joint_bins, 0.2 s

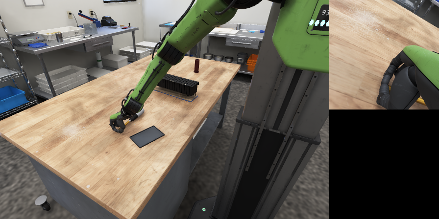R joints -36 45 51 -23 124, 57 -661 2, 11 -3 -99, -12 -99 2, 0, tips 18 39 106, 20 52 108, 7 44 65, -10 42 57. Torso joints 857. Base. Camera 567 -84 606, -73 -42 -54, -50 87 0

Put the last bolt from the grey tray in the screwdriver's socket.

127 128 130 126 128 1 128 128 128 128 128 128 128 128 128 128 128 128 128 128 128 128
